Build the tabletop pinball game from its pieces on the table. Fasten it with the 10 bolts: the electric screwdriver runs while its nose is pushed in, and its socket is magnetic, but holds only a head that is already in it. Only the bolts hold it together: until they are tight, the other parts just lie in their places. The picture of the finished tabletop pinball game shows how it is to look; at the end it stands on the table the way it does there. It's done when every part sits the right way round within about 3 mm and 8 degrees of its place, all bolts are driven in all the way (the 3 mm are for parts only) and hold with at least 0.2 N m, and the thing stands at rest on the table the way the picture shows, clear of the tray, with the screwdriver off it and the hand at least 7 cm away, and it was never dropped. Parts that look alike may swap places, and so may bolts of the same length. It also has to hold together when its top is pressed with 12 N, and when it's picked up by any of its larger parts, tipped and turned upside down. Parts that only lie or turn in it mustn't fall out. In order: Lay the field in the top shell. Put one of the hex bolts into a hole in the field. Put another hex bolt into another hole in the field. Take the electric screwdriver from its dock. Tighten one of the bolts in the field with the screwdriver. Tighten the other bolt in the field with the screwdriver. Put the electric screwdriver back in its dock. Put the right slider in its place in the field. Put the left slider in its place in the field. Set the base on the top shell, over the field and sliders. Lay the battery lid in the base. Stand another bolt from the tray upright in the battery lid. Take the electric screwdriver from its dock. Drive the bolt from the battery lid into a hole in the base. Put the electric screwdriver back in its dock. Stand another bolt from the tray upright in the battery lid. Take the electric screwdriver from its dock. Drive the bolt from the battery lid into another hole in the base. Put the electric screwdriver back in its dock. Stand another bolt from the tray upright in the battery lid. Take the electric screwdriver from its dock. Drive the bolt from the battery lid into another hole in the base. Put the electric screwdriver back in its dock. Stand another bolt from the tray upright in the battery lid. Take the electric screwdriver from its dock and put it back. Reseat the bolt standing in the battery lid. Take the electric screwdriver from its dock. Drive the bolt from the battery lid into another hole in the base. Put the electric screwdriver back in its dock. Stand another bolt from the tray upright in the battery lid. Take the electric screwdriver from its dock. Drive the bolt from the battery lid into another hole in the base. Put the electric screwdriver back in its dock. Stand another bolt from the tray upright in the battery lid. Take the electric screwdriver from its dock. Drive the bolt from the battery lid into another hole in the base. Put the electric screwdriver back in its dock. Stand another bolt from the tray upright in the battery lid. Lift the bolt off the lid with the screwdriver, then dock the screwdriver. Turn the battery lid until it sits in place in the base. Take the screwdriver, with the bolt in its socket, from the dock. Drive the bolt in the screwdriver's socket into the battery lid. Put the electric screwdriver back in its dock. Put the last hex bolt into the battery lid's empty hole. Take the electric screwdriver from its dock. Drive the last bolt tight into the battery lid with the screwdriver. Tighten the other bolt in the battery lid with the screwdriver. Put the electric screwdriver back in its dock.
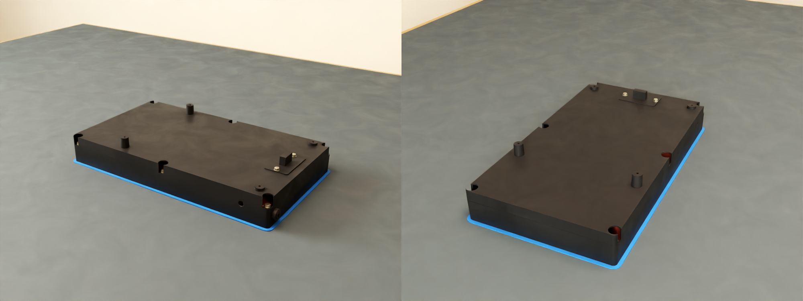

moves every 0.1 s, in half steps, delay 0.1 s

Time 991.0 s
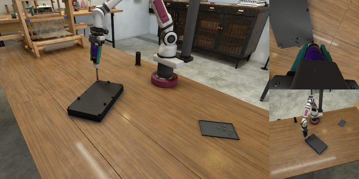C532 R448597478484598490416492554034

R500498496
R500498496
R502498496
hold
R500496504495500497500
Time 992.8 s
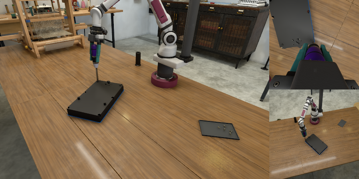C532 R447597480488597480416501554034

R500508504
R500510504
R499508502
R500504500
R502502501
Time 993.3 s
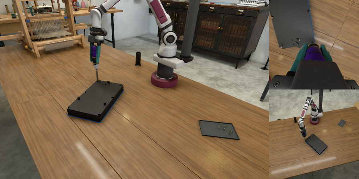C532 R447598480489597480416502554034

R502506501
R501506503
R500506504
hold
R499508502
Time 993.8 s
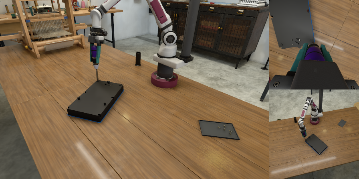C532 R447599481489597479416502554034

hold
R498506499
R500508500
hold
R502506501
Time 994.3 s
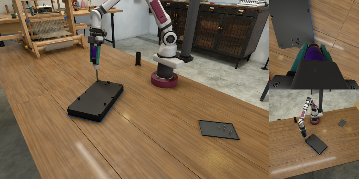C532 R447599480489597480416502554034

R502506501
R501508503
hold
R500508504
R499508502
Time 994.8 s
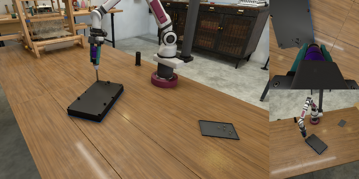C532 R447600481489597479416502554034

hold
hold
R500506500
R500508500
hold
